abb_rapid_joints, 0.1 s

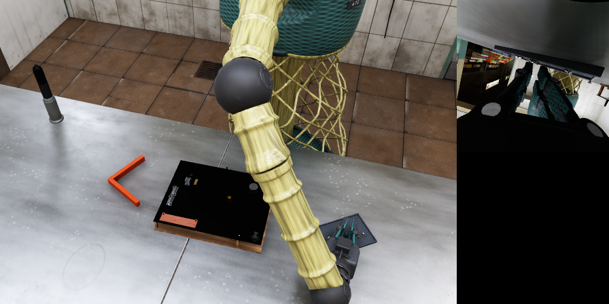R joints 94 49 31 70 1 -92 33, 637 -413 798, -47 83 -28, -86 -50 -4, 13. Torso joints 684. Base. Camera 959 -1036 1762, -55 41 -73, 60 80 0
MoveAbsJ [93.7,49.1,30.5,70.3,1.4,-92.0,33.3], vmax, fine, tool0;
g_MoveTo 13.1;
Set_torso [684.1];
Set_base [0.0,0.0,0.0];

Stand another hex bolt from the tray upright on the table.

MoveAbsJ [93.3,48.9,30.6,70.1,1.4,-91.9,33.1], vmax, fine, tool0;
